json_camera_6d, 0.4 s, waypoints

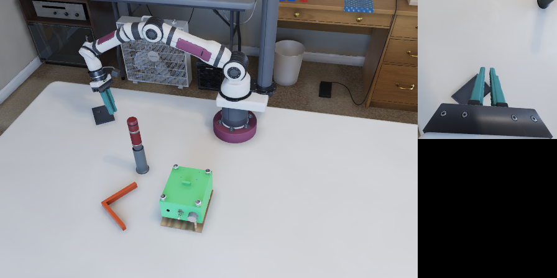R -380 -114 1546, 23 84 48, -41 54 -74, 10. Camera 1787, -3 -73 -68
{"arm": {"position": [-0.380, -0.114, 1.546], "rotation": [0.881, 0.028, -0.472, -0.411, 0.537, -0.737], "gripper": 0.010}}

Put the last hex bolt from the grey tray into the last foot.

{"arm": {"position": [-0.446, -0.135, 1.618], "rotation": [0.970, 0.117, -0.214, -0.237, 0.655, -0.717], "gripper": 0.010}}
